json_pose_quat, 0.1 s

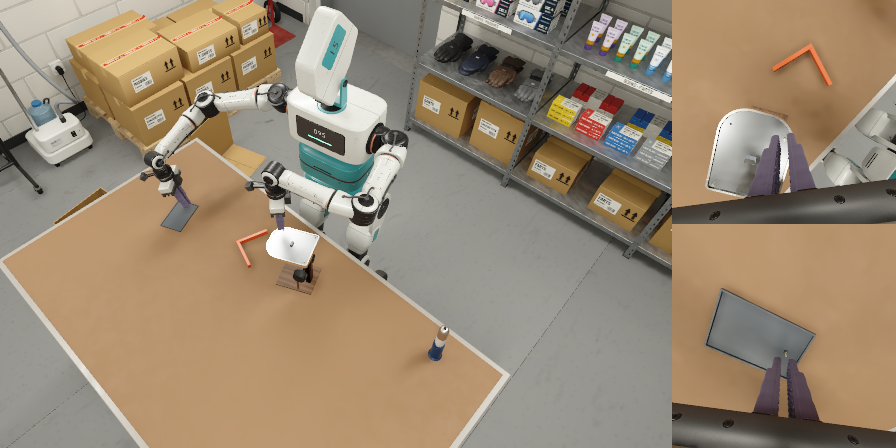R 424 -503 33, -13 20 -97, -85 -52 1, 10. L 416 12 245, 0 0 -100, -78 -63 0, 12. Base. Camera 1201 757 1615, -51 -34 -79, -55 84 0
{"right": {"position": [0.424, -0.503, 0.033], "rotation": [0.055, -0.866, 0.486, 0.104], "gripper": 0.010}, "left": {"position": [0.416, 0.012, 0.245], "rotation": [0.001, 0.902, -0.432, -0.001], "gripper": 0.012}, "base": [0.000, 0.000, 0.000]}

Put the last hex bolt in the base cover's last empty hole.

{"right": {"position": [0.421, -0.503, 0.026], "rotation": [0.059, -0.888, 0.439, 0.123]}, "left": {"rotation": [0.002, 0.902, -0.432, -0.002]}}
